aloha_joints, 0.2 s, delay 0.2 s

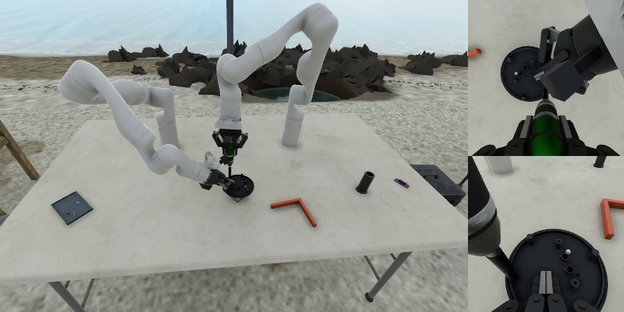R joints -20 62 -50 102 -8 39 108, 428 -41 80, -29 69 -66, 92 40 0, 0. L joints 21 37 -46 85 28 69 118, 383 -37 210, 1 0 -100, -18 -98 0, 30. Camera 1085 -98 741, -78 9 -62, 9 100 2
[0.374, 0.645, -0.810, 1.489, 0.488, 1.212, 2.064, 0.35, -0.352, 1.084, -0.865, 1.777, -0.139, 0.674, 1.877, 0.00]

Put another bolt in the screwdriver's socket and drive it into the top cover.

[0.375, 0.644, -0.808, 1.491, 0.490, 1.214, 2.063, 0.00, -0.346, 1.093, -0.856, 1.780, -0.135, 0.666, 1.877, 0.00]
